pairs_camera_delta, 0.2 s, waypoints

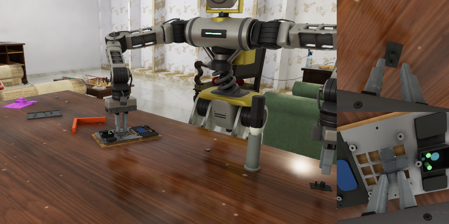R -181 65 1222, -1 96 29, -88 13 -46, 16. L 420 148 848, -2 96 28, -29 26 -92, 25. Base. Camera 1194, 2 -96 -28

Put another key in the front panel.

R: position x=+0 y=+2 z=+2 rotation rx=+0.1 ry=+0.0 rz=+0.0 grip=+15 | L: position x=+0 y=+0 z=+0 | base forward=+0 left=+0 turn_left=+0.0
